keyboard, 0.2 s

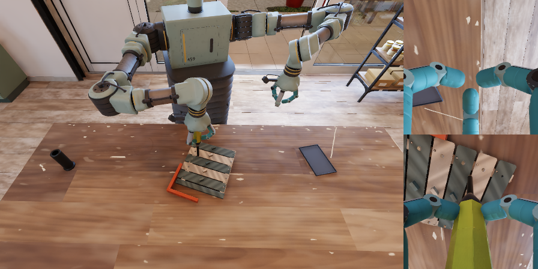R -21 606 467, -1 100 1, 52 0 86, 24, tips 0 -21 132, 17 10 133, -17 10 133. L 337 572 640, 0 100 0, -45 0 90, 15, tips 0 15 133, 14 -8 133, -14 -8 133. Base. Camera 748, -1 78 63, 100 1 0

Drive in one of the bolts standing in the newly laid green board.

R> f3 x14 L> x1
